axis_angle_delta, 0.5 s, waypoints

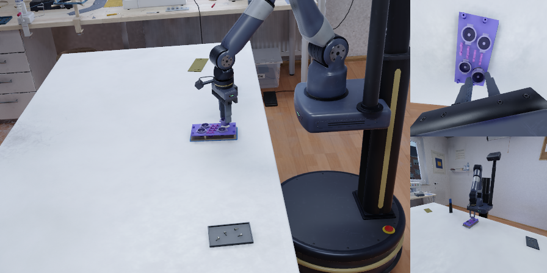R 443 157 58, 0 0 -100, 41 -91 0, 30. Base. Camera 443 1707 900, 4 -86 -51, -100 -1 -8

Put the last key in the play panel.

position: -0.1 0.0 -0.6; rotation: 0.08 -0.13 -0.99 0.1; gripper: 0.0
base: 0.0 0.0 0.0
